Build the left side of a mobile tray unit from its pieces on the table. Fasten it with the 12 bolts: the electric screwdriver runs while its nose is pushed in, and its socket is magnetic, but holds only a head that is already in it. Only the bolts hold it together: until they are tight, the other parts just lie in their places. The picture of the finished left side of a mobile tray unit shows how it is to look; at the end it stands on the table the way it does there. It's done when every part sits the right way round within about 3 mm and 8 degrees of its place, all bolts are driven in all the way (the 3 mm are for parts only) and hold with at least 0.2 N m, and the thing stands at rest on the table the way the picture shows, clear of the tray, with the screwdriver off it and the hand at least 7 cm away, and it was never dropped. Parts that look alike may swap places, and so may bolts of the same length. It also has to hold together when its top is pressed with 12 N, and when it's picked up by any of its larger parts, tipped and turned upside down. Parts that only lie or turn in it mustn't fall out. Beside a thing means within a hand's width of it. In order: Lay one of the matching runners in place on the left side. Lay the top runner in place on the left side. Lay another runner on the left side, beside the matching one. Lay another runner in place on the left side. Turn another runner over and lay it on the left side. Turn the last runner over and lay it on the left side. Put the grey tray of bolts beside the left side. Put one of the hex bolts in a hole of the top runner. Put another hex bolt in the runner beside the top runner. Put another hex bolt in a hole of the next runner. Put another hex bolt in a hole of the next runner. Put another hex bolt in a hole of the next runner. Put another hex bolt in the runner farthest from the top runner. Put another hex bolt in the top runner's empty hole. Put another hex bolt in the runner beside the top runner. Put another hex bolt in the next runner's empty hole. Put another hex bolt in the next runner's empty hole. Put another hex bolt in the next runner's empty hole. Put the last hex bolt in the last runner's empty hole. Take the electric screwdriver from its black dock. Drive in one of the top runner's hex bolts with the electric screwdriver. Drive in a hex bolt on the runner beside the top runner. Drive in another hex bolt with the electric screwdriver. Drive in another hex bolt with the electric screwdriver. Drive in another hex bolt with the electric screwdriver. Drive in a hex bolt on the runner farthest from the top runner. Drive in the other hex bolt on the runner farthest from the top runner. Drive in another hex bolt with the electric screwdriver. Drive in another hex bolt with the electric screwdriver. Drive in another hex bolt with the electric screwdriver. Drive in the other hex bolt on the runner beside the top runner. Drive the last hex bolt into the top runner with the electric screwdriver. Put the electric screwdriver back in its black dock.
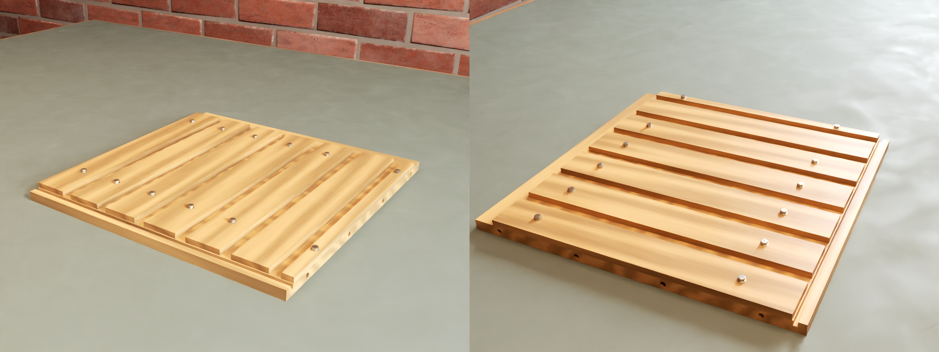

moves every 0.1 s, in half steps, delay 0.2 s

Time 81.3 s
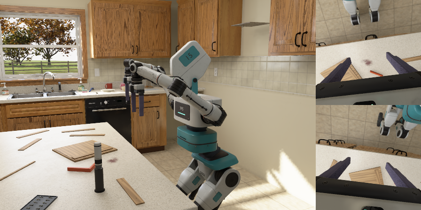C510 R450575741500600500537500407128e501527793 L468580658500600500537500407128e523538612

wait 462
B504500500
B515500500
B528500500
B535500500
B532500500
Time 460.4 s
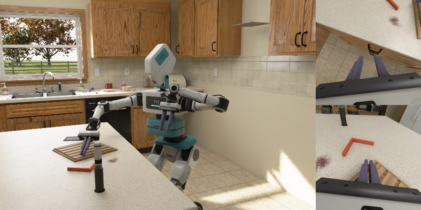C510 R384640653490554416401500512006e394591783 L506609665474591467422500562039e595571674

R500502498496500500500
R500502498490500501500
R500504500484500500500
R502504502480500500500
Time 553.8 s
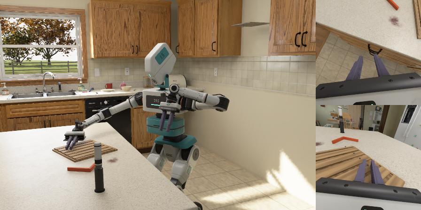C510 R353642687497529404400500503014e392610816 L506609664474591467422500562039e595570675

R500488500
R502478504502500496500
R509472509506500481500
R514474514512502466500
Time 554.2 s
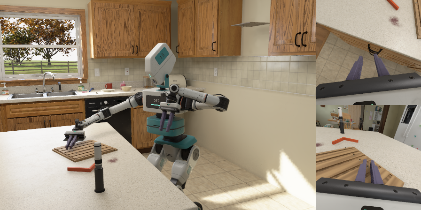C510 R353639688498529404400502503014e391608817 L506609664474591467421500562039e595570675

R517484526520506449500
R523496538527510438500
R520504548533516434500
R514506553535524434503
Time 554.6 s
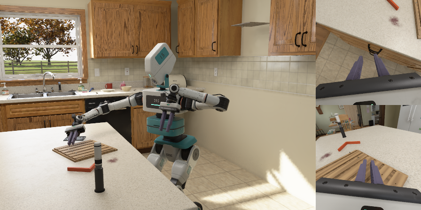C510 R357635693506542409407536510014e388597820 L506609664474591467421500562039e595570675

R507506558537530437500
R501506564539534441497
R496504569540538445500
R492504571540544449500e500456516
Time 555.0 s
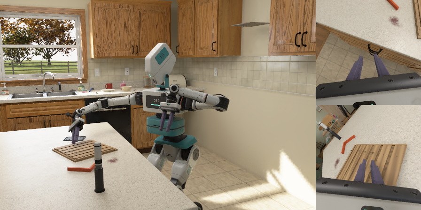C510 R359637706512560421439567542017e387587825 L506609664474591467421500562039e595570675

R489504574541550453500 Le500500500
R489506578539552457500e502468520
R485508580540556459500 Le498506500
R483500580536560464500e504474518
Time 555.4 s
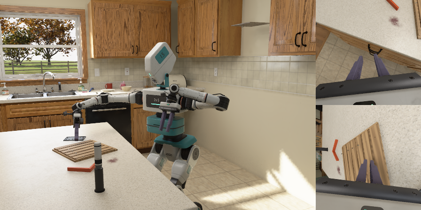C510 R357638723512578438487563576011e387579830 L506609664474591467422500562039e595569675

R484506584536562468500
R483500582535564472500
R482504585533566474500
R481502583532568478500
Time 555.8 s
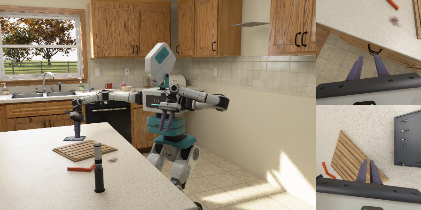C510 R353639742508590456540538584011e388575835 L506609665474591467422500562039e595569675

R483502582530570480500
R485502582530570484500
R486500584529570487500
R489502578525568489500
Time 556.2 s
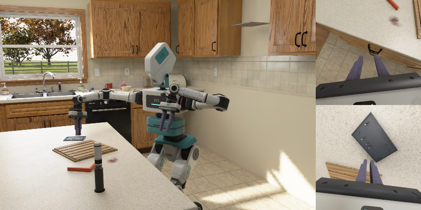C510 R350639761503597475582511556011e390573839 L506609664474591467422500562039e595569675

R494510565521556493500
R497516547516540496500
R499518524510522497500
R497516510
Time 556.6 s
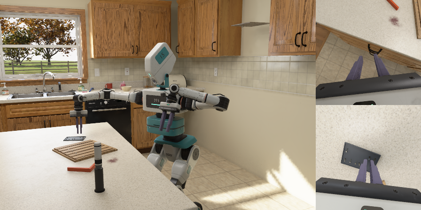C510 R348641775502599489599500517011e391574843 L506609664474591467422500562039e595569675

R498508502
R500502500500500500500
hold
hold
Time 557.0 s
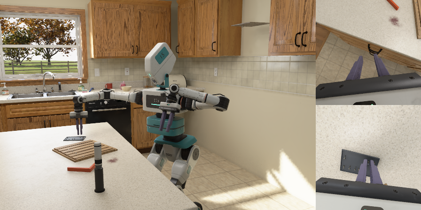C510 R348643776502600491599499514011e391574843 L506609664474591467421500562039e595569675

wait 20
R500502500
R500506500
R502512500
R502518500e500496502
R500522502 Le498504500
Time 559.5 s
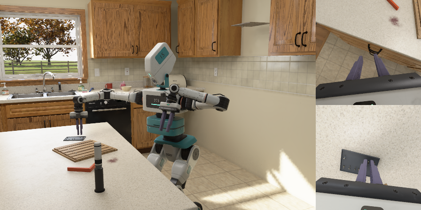C510 R348644776502600491599499514011e391574843 L506609664474591467422500562039e595569675

R500520500e502500502
R500514500
R500504498
hold
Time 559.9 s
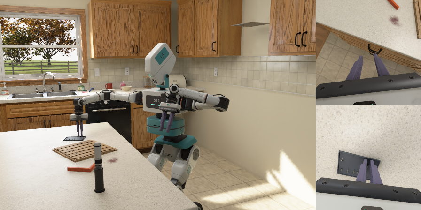C510 R348648776502600491599499514011e391574843 L506609664474591467422500562039e595569675

hold
R500504500500500500489
hold
hold
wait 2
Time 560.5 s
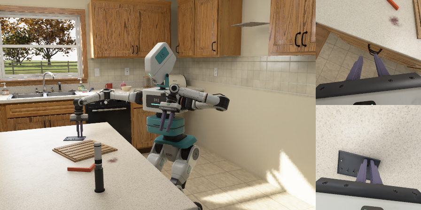C510 R348648776502600491599499514011e391574843 L507609665474591467422500562039e595569675

hold
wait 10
R502498502
R502488502
R502470496496494500500
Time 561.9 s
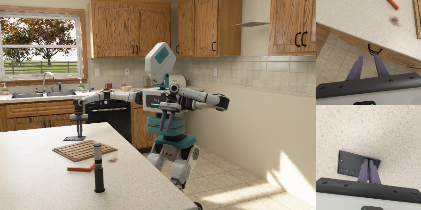C510 R348648776502600491599500514006e391574843 L506609664474591467422500562039e595569675

R503454488490484501500
R503450477480470502500
R508456465468452504500
R509464457459442507500
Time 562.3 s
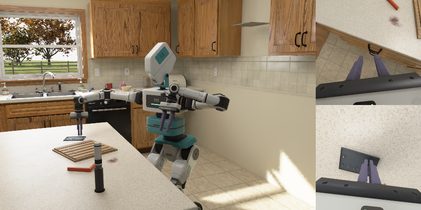C510 R349641774502599486597501523006e392574845 L506609664474591467421500562039e595569675

R509466453455438511500
R510468450452438516500
R512468448448442520500
R510472446446446524500
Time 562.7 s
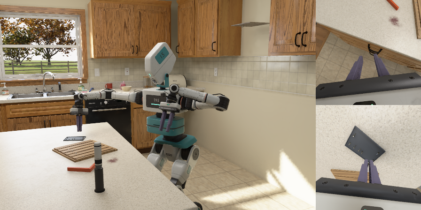C510 R351633765508590458578521559006e394576851 L506609664474591467422500562039e595569675

R510478445445450531500
R510482445444456537500
R509484443443462543500
R509486441445472549500
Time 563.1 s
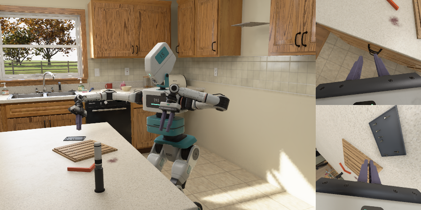C510 R353627752514569429542561567006e396579855 L506609664474591467422500562039e595569675

R509486439450482554500
R507488441458492557500
R505490443467500558500
R504492445476506557500
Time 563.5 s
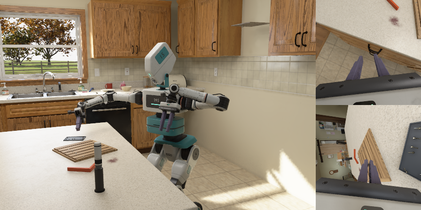C510 R354623739508541409501591541006e397581856 L506609664474591467422500562039e595569675

R503496453490512554500
R503498459500514548500
R504498461501514544500
R502502464509512539500
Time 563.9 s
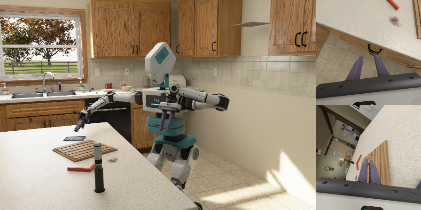C510 R354622728487528405464588531006e397582856 L506609664474591467421500562039e595569675

R500510470516512534500
R499504472518512532500
R499508474518512532500
R500520470530512537500
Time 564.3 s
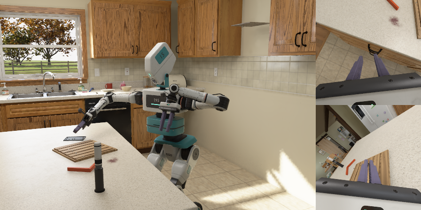C510 R355623721470530409444572542006e394581850 L506609664474591467421500562039e595569675

R502530462548514545500
R501536460557512544500
R498540466561508537500
R495538474550506528500
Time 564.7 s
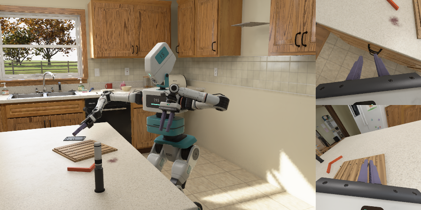C510 R355628713452542423432537563006e388574833 L506609664474591467421500562039e595569675

R493536477534504518500
R492530483517502508500
R493520491506500503500
R496510496
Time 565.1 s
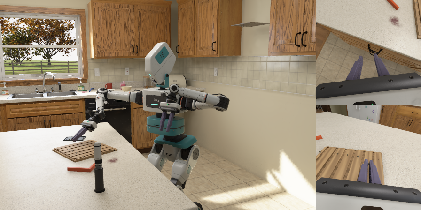C510 R354636707440555441431501572006e387569814 L506609664474591467421500562039e595569675

R498502498
hold
R500500500
hold
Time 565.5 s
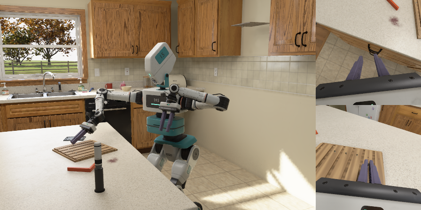C510 R353638706440555442431500572006e387570813 L506609664474591467422500562039e595569675

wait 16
R495500495
R482500482498500500500
R472502469
R465504462
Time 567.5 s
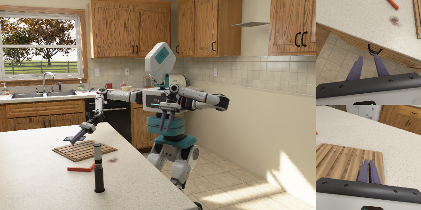C510 R351638705440555442431500572006e387570812 L506609665474591467422500562039e595569675

R468504464
R477504477
R486508487
R491510493
